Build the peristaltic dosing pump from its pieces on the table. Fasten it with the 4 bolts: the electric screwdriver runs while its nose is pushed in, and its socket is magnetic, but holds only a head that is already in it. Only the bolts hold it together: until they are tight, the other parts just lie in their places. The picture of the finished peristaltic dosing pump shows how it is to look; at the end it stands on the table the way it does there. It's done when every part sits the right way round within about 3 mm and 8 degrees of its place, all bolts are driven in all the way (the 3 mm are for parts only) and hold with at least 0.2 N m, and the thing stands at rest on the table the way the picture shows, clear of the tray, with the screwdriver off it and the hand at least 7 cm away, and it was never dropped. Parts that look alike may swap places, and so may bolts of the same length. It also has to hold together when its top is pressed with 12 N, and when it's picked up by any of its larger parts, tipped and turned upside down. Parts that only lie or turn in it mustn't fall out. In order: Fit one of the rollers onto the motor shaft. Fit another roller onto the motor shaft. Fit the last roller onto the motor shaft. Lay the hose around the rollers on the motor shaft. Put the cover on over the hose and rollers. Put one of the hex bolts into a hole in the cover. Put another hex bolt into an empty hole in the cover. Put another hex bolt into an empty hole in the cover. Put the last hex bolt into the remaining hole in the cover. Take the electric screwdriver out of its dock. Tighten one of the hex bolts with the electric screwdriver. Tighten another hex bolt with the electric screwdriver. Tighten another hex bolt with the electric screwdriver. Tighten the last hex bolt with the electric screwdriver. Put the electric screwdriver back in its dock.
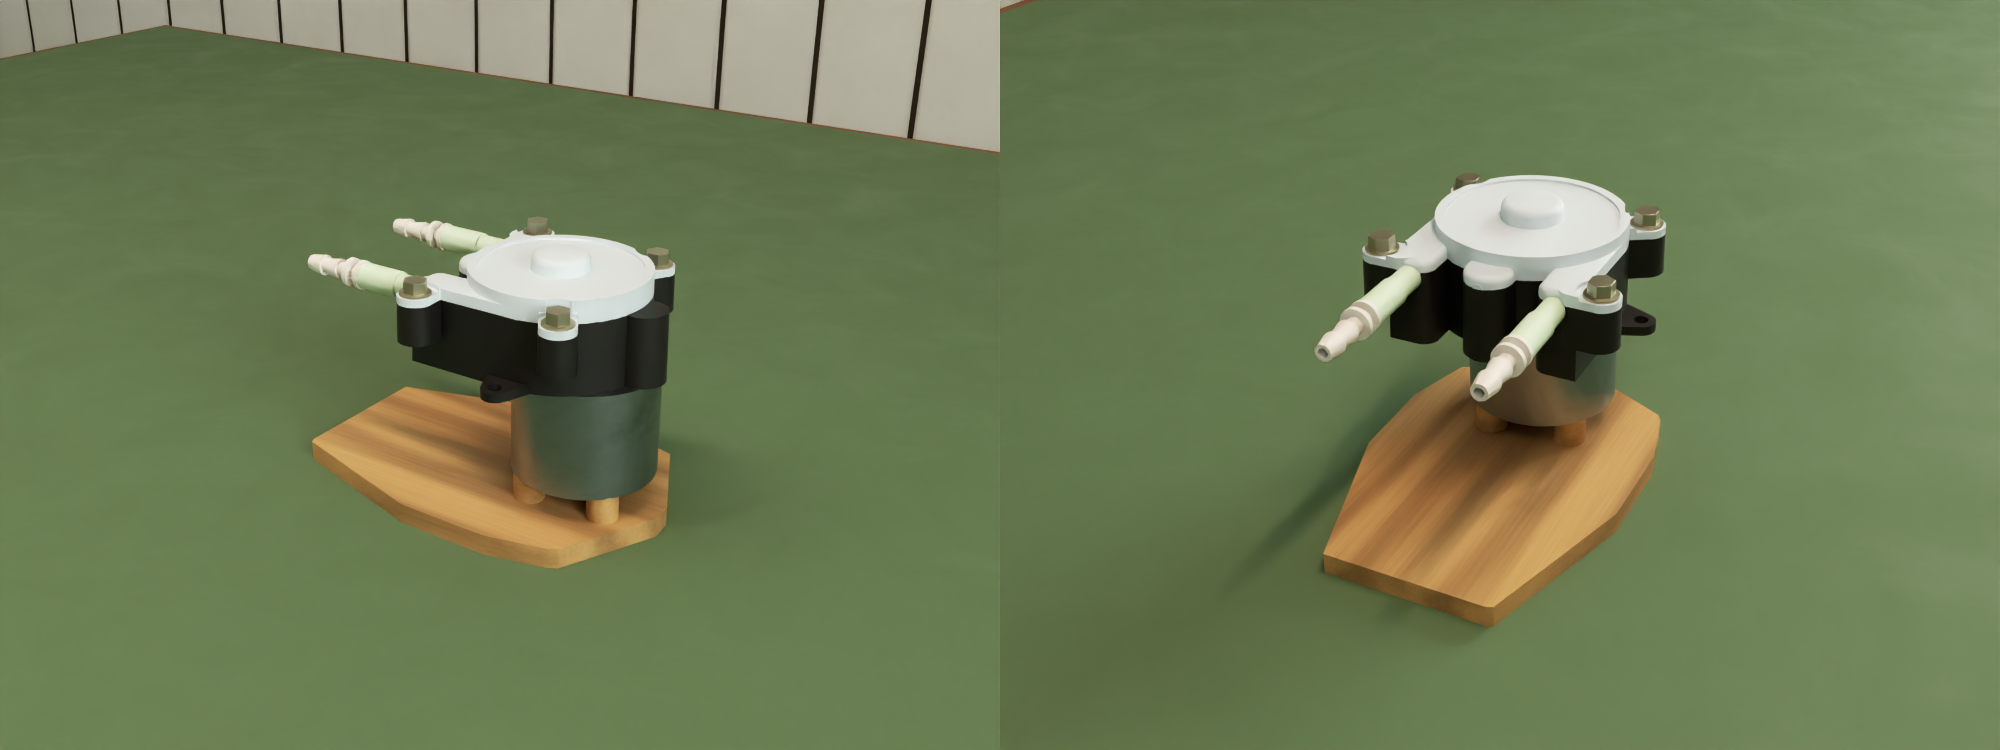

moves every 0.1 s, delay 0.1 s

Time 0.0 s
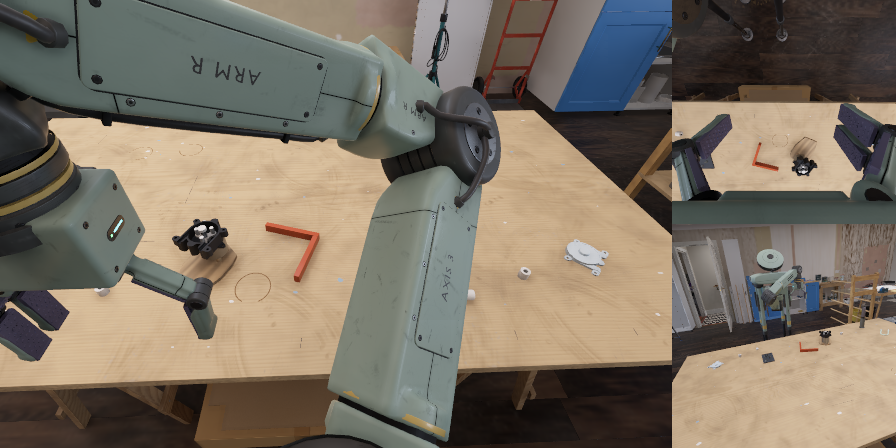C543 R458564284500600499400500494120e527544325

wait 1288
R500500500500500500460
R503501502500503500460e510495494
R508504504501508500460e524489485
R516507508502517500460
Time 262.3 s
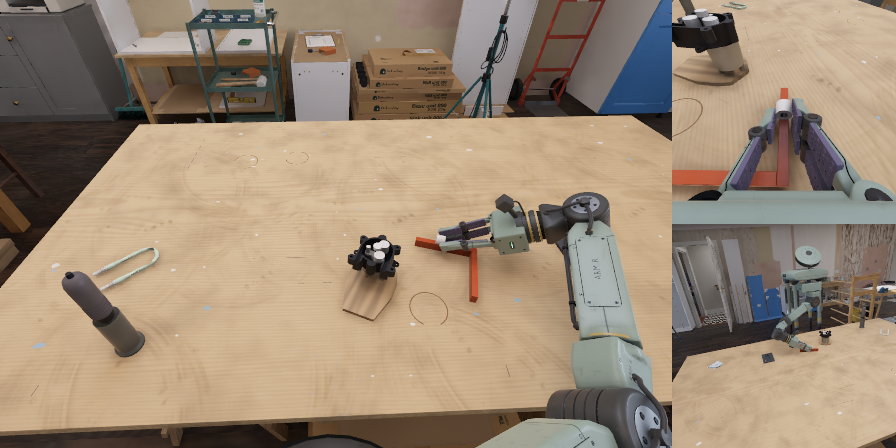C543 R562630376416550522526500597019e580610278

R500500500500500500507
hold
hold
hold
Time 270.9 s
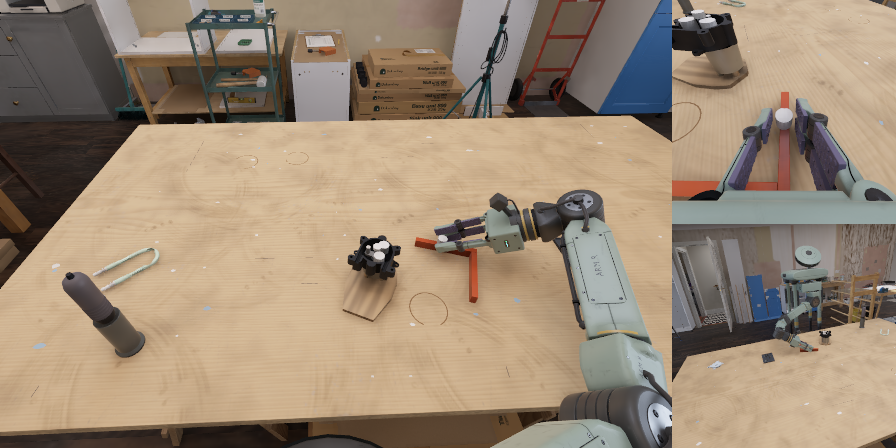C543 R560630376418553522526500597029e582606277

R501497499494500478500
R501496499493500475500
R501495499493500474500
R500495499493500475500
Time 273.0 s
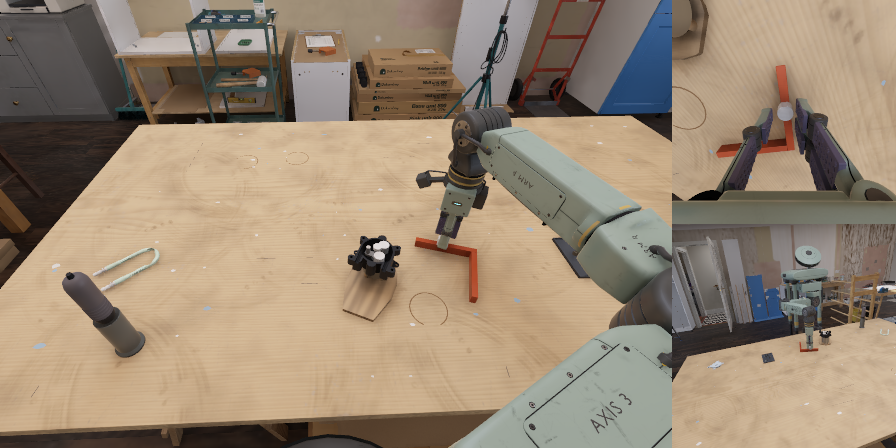C543 R559626376500600501539500592029e581568287

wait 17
R501500500
R502500500499501500500
R503500500499502500500
R502500500500502501500
hold
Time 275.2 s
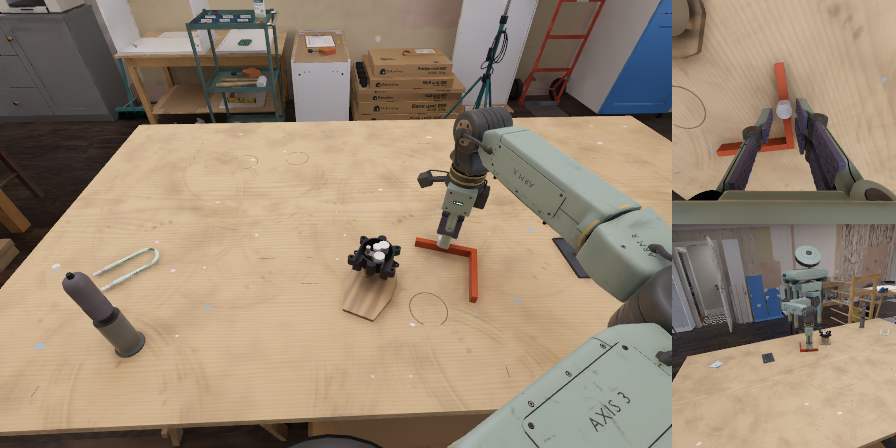C543 R560626376499600500541500591029e581568288

R500500500500501500500
R500500500500500500481
R500500500500500500500
hold
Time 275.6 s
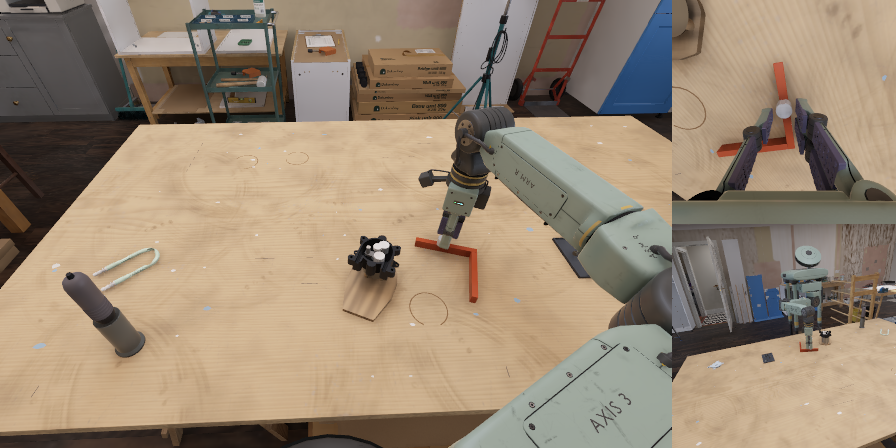C543 R560626376499600500541500591025e581568287

hold
hold
hold
hold
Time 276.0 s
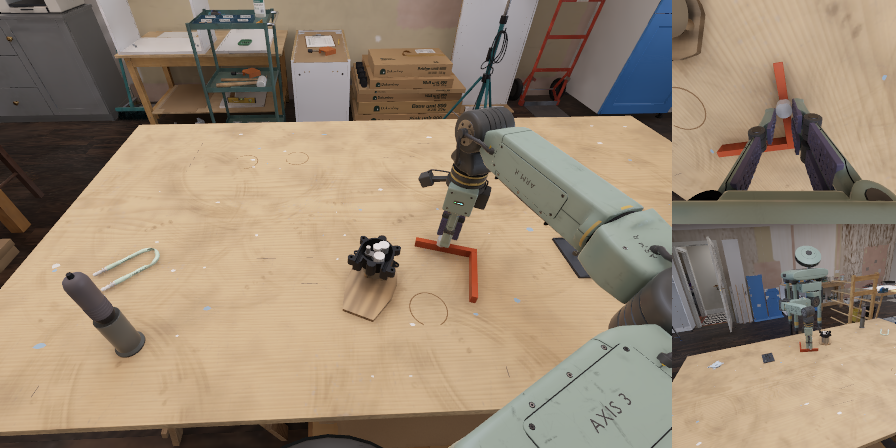C543 R560626376499600500541500591020e581568287

hold
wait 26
R500497500
R499493500
R497487499500505500500
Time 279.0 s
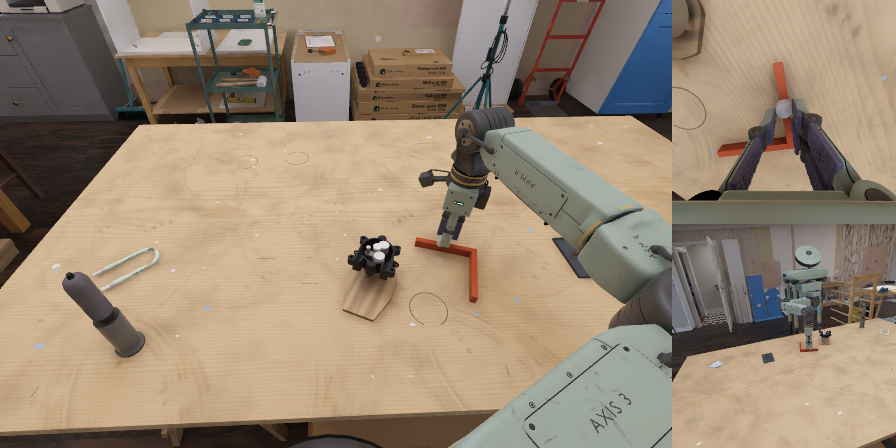C543 R560626376499600500541500591019e581568287

R494483498500510500500
R491479497500519500500
R487477495500528500500
R482477493500536500500
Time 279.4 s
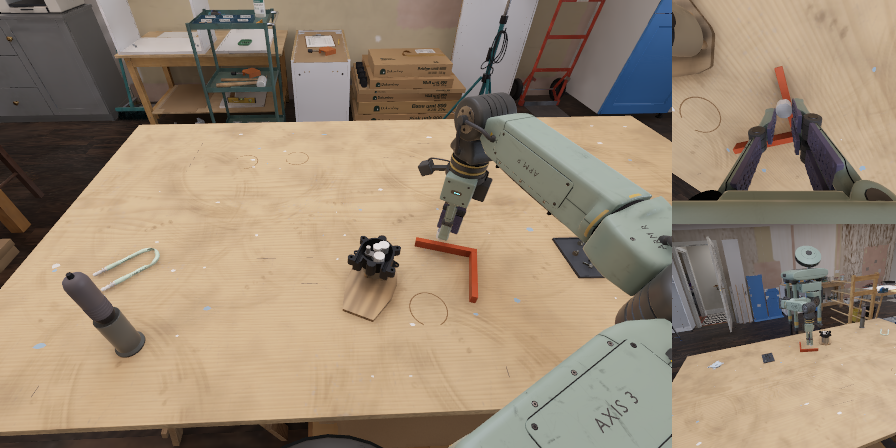C543 R557617374499600500559500580019e580562287

R480480493499541500500
R479483493499543500500
R477484493500544501500
R478485493500544500500
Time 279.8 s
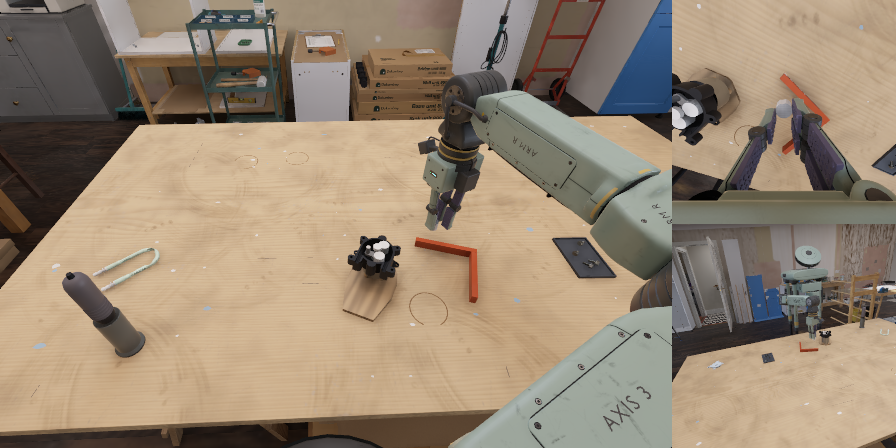C543 R550610372499600500592501540019e579557286

R479486492500544500500
R479488493500544501500
R479490493500544501500
R479492493500543500500e497496502
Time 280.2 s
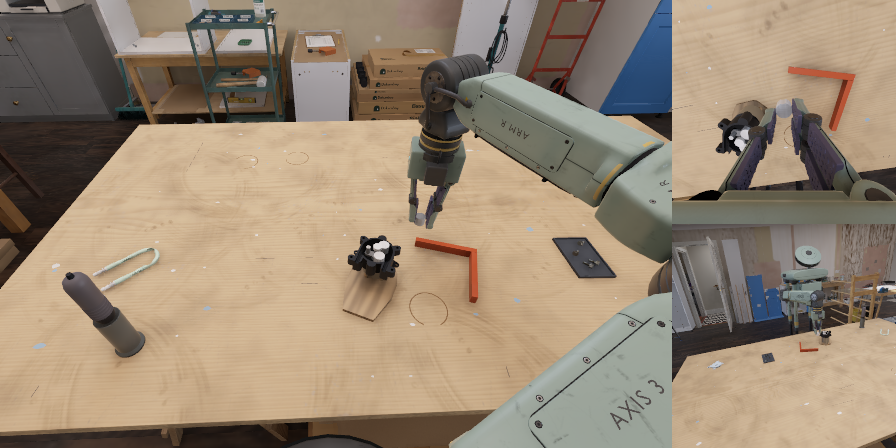C543 R541604368499600501597501475019e577549285

R478492493500544500500
R478493493500544500500e498500505
R478493493499544500500e498499505
R478496493499544501500e499504506
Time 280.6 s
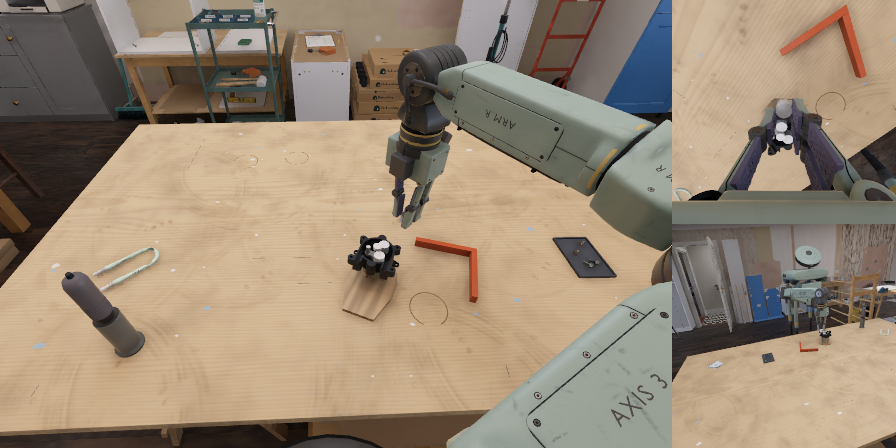C543 R531600365500600501563501422019e576546286

R478497493500544501500e497502505
R479498492500543500500
R479500492500543500500e497499505
R481503493500540500500e499504507
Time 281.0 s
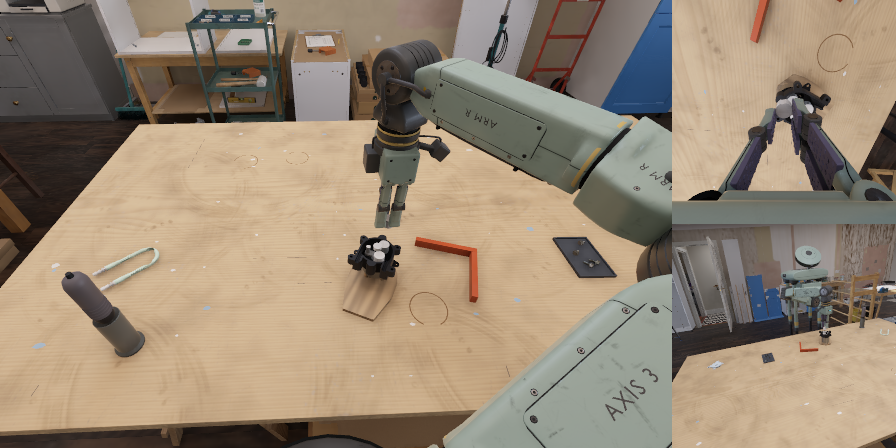C543 R522599362500600500504500400019e574545288

R484509495500533500500
R489511496499524500500
R493511497500515501500
R497510498500508501500
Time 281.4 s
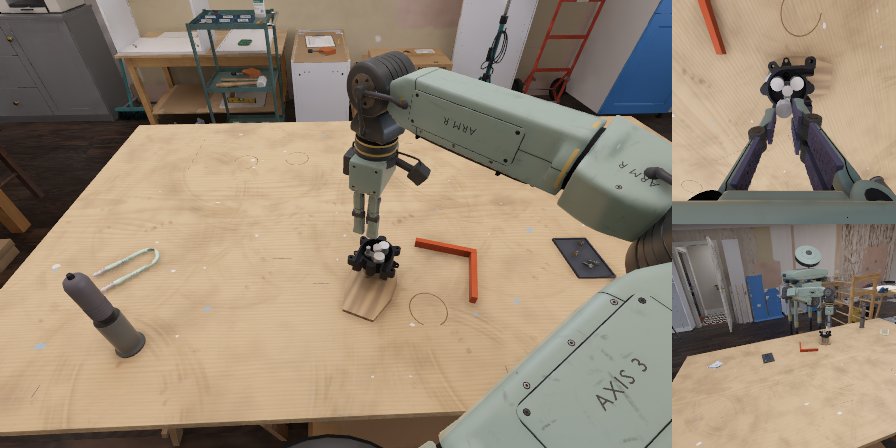C543 R515603359500600500454500411019e573545290

R499508499
R500505500
hold
hold
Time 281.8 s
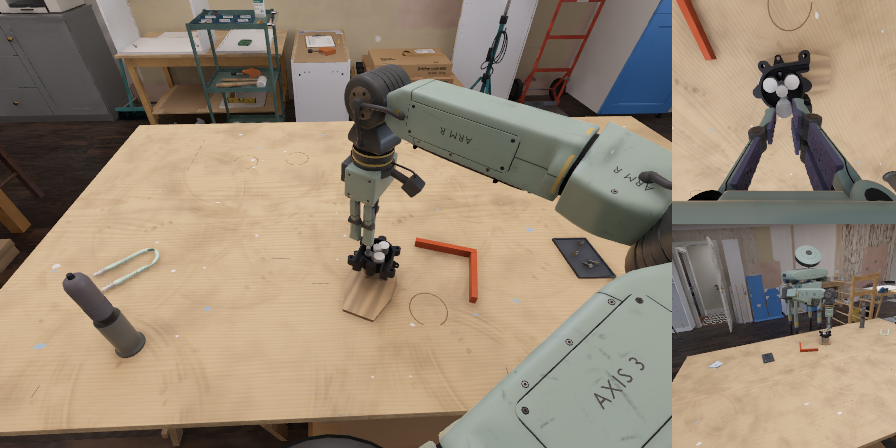C543 R514606359499600500450499413019e573546290

hold
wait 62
R500502500
R500504500
R500505499
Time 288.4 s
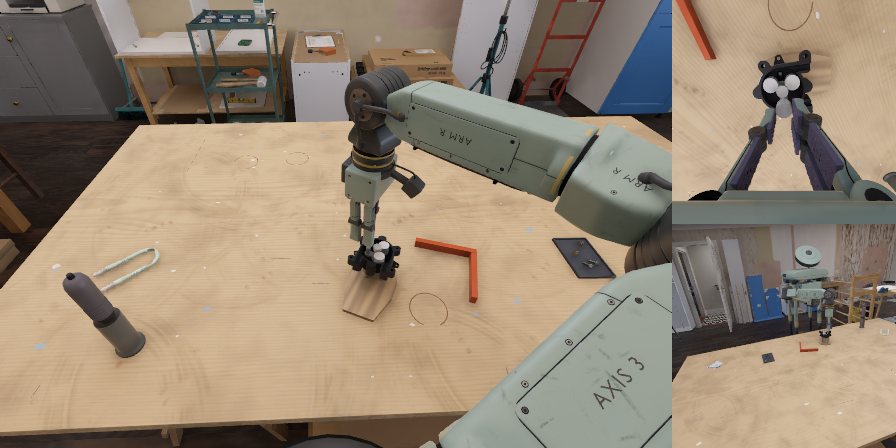C543 R514606359499600500450499413019e573546290

R500504499
R500503499
R501503500
R501503500
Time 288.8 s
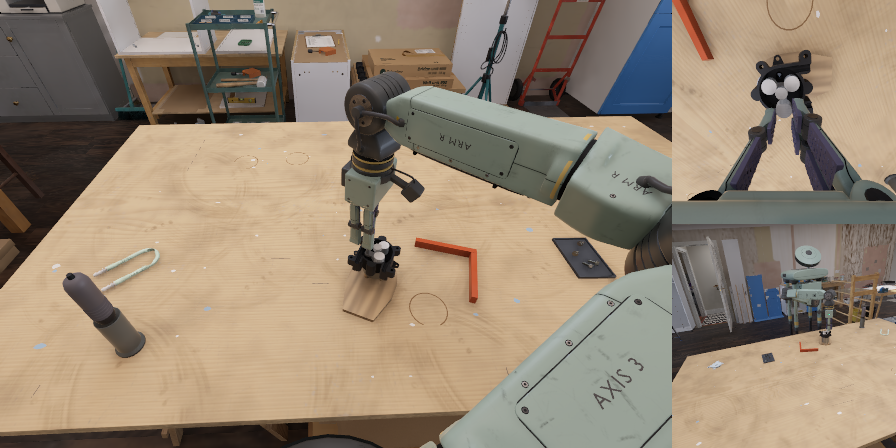C543 R514608358499600500450499413019e574547290

R500503500
R500504500
R500504500
R500504500
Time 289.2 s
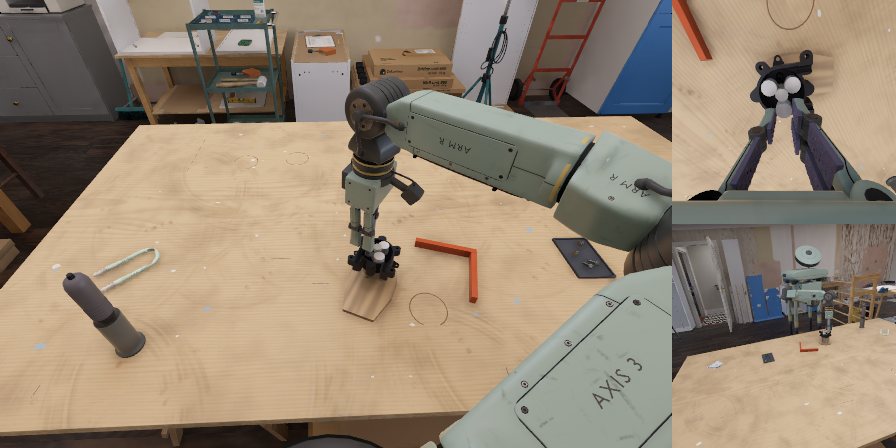C543 R515609358499600500450499413019e574548290

R500504500
R499505500
R499505500
R499505500
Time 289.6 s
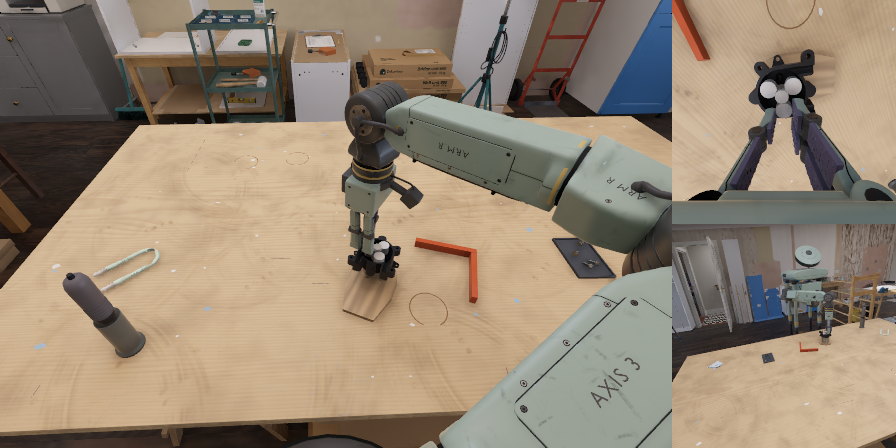C543 R515611358500600500450500413019e574548290

R499504500
R500503500
R500502500
hold
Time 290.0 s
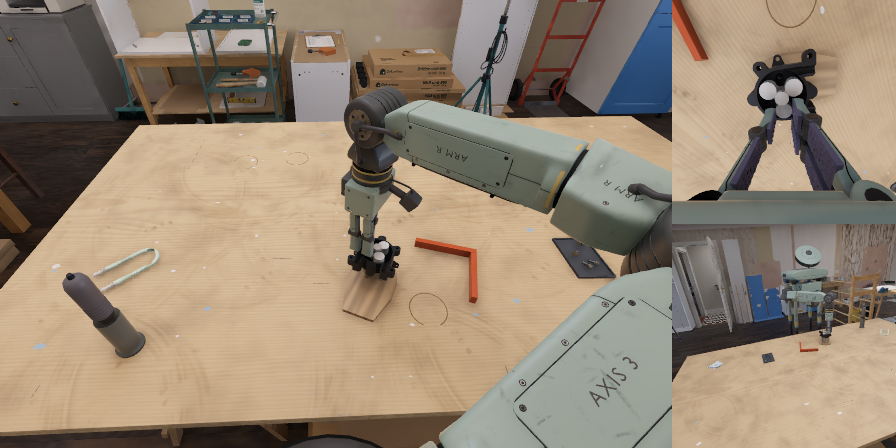C543 R515613358500600500450500413019e574549290

hold
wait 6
R500502500500500500515
R500502500500500500505
hold
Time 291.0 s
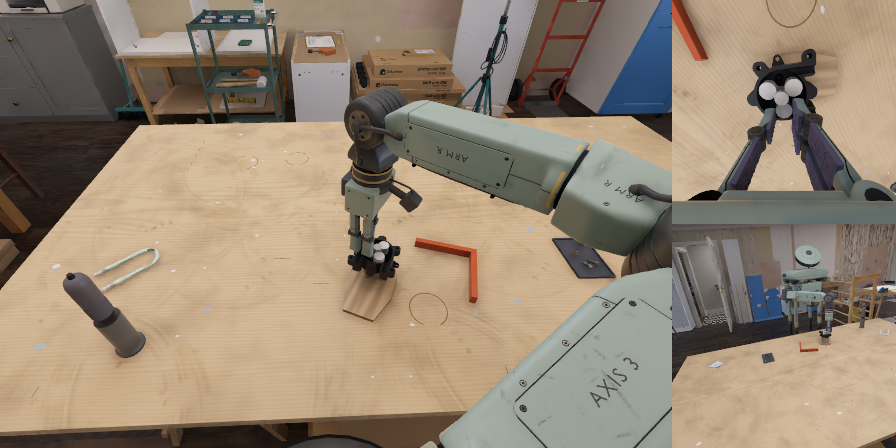C543 R515613359500600500450500413023e574549290

R500502500500501500497
hold
hold
hold
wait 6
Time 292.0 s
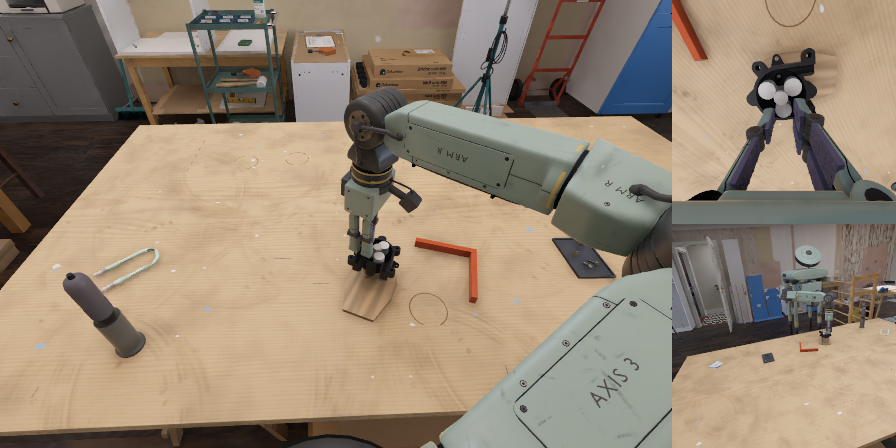C543 R514613358500600500450500414023e574549290

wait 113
R500500500
R500497501
R499492501500498500500
R496488500500495500500
R489487499500489500500
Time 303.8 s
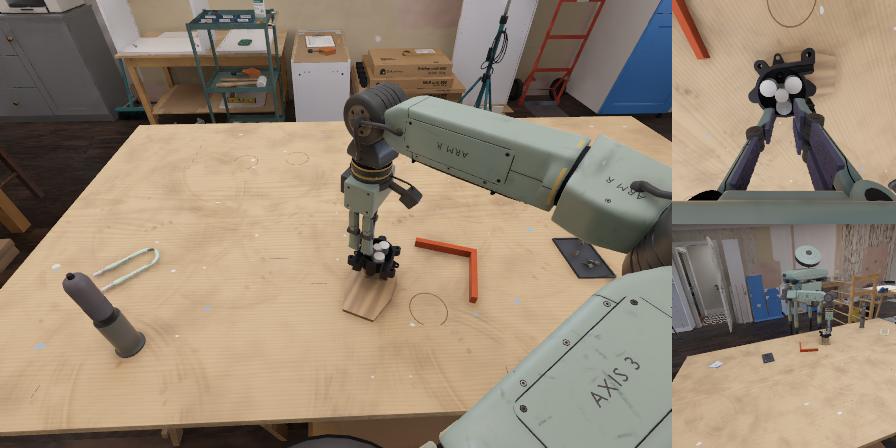C543 R514611358500600500451500413023e574548290

R480489499500481500500
R471494499500472500540e490506518
R464500499500464500540
R459505499500459500540
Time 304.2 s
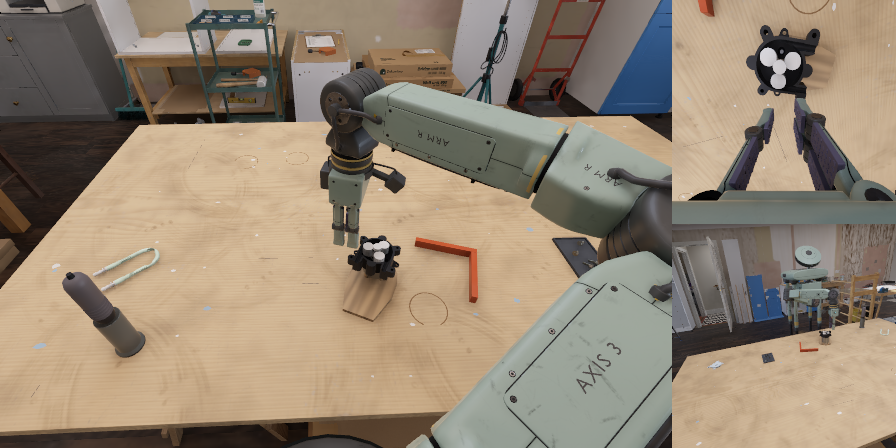C543 R504606358499600500482500402030e571548294

R456505499500457500540
R457505500500458500500
R457506501500457500500
R457506501500457500500
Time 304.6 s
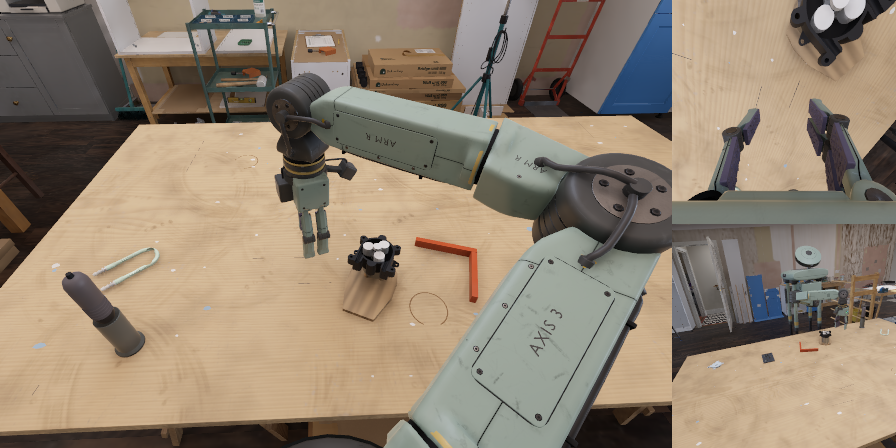C543 R486609357500600500544500410066e563552306

R456506500500456500500e473514529
R456505500500457501500
R456504500500458501500
R456504500501458500500
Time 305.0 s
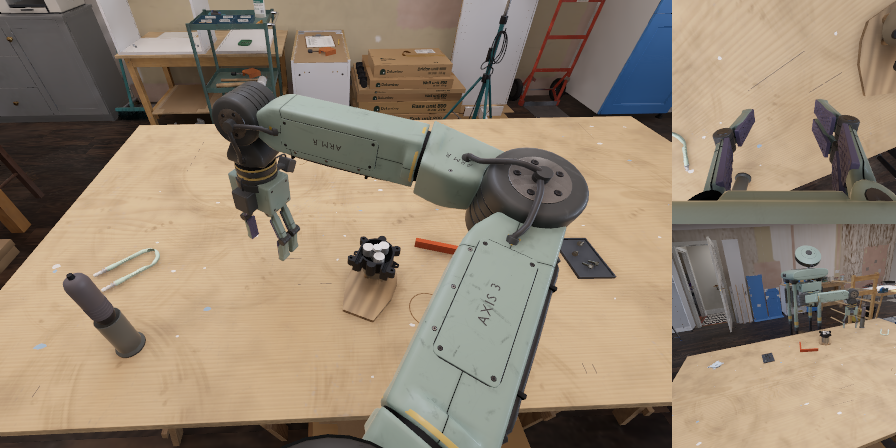C543 R467611357499600499589500455074e551558318

R456504499500457500500
R456504499500457501500
R456504500500457501500
R456505500501456501500
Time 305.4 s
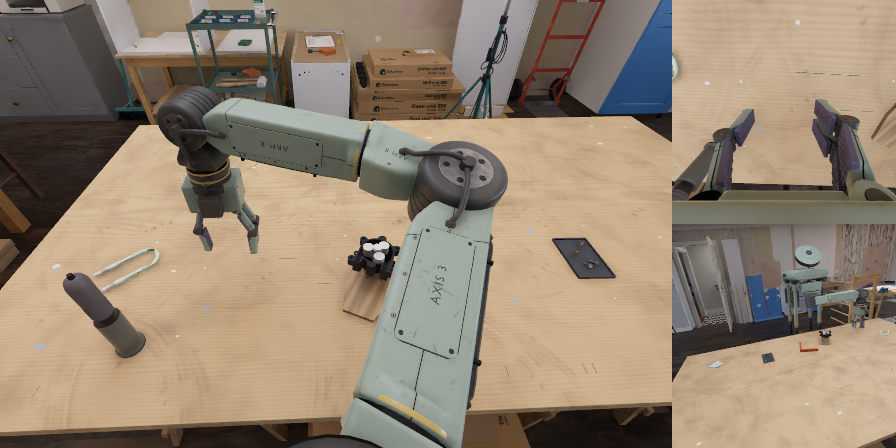C543 R448613357499600499599501517074e536561328

R455505500501456500500
R456505500500457500500
R455505499500456500500e458511510
R455505499500456501500
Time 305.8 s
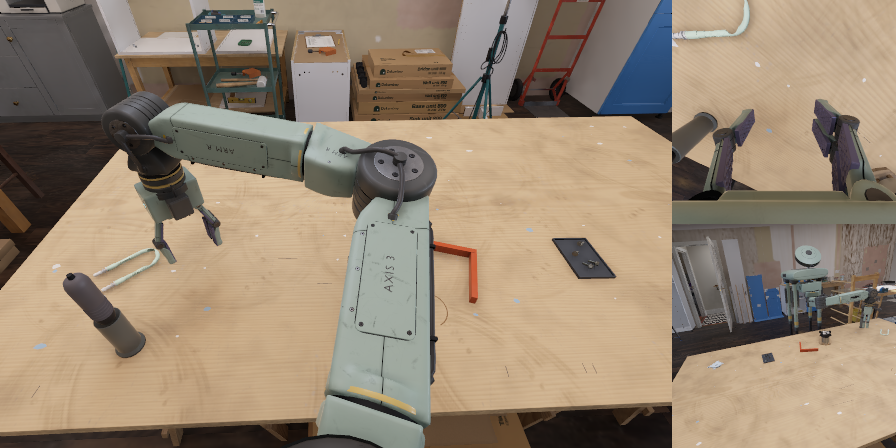C543 R429615356500600499568501573074e518563333

R456505500500458501500
R457505500501458501500
R457506500501456501500
R457506500500456501500
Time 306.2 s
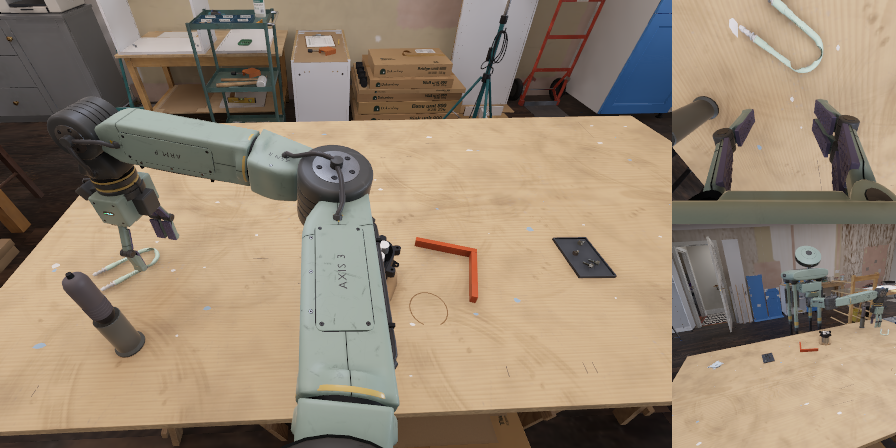C543 R410617356500600499510501599074e500567335

R457505499500458501500
R457506499501459501500
R463508499501463500500
R471511500501471500500
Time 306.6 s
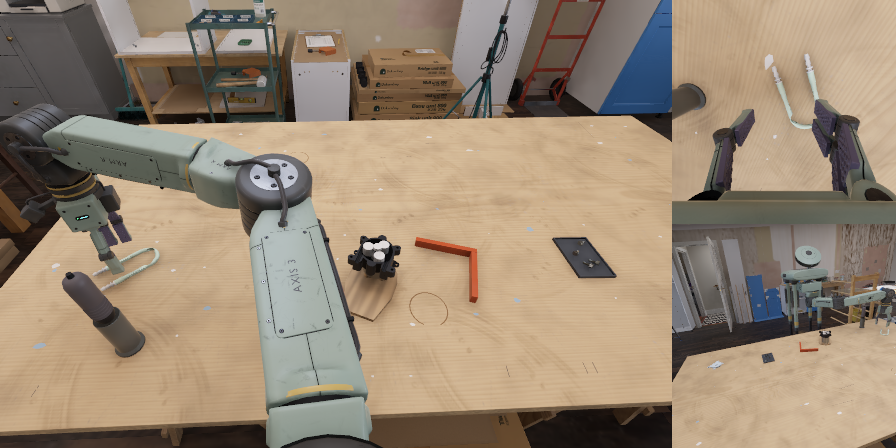C543 R392620355500600498451501587074e481569333

R480513500501480501500
R488512500501489501500
R495510500500495501500
R499507500
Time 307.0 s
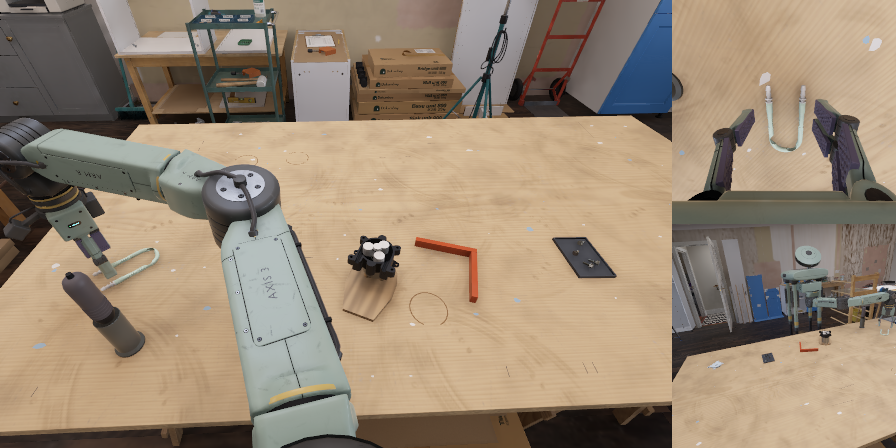C543 R384625355500600499430501571074e471572331

hold
hold
hold
hold
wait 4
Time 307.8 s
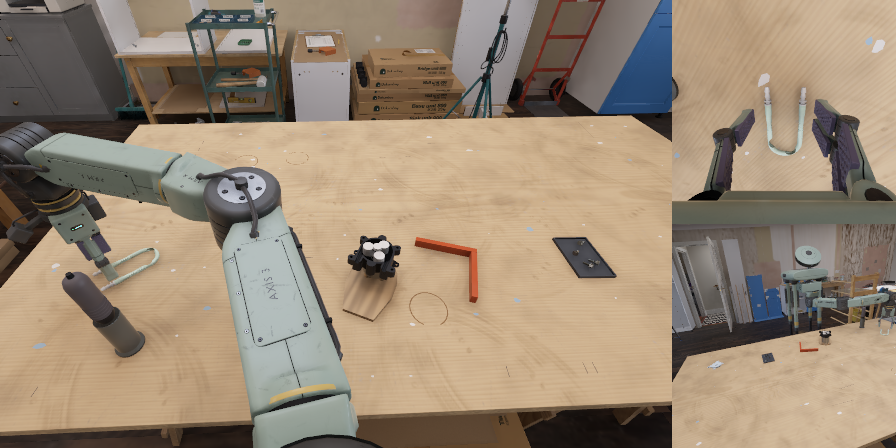C543 R384626355499600499430501571074e471572331

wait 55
R500501500
R500504500
R499508500
R499512500
R499513500501500500500
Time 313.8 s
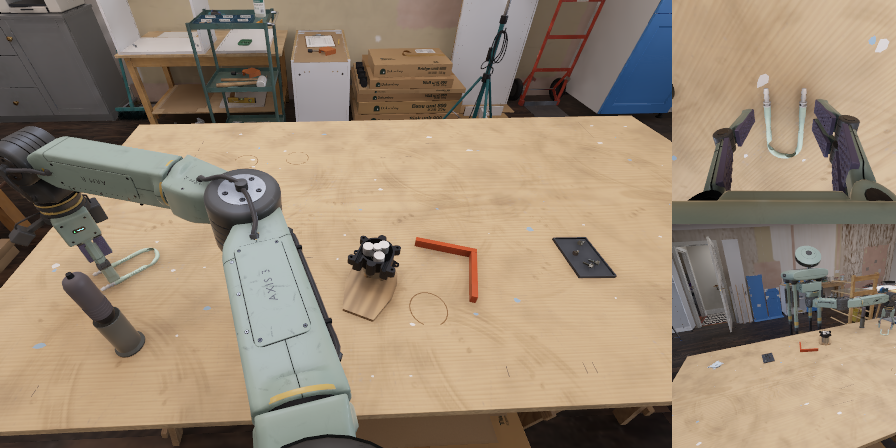C543 R384628355500600499430501571074e471573331

R500513500
R501510501
R501507501
R500504500
